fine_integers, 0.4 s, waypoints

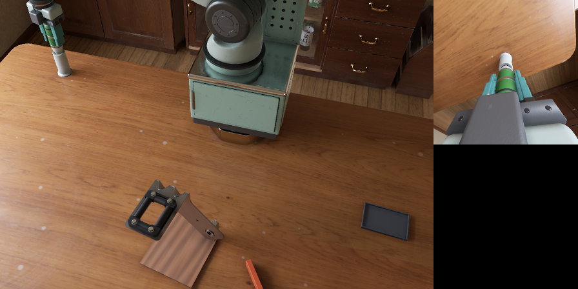R -59 -620 139, 1 0 -100, -27 -96 0, 38. Camera 923 170 1002, -62 -16 -77, -26 96 1
-5886,-61968,13931,31098,-4260,221,3754

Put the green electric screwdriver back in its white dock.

-5845,-61964,13757,31110,-4265,230,2756
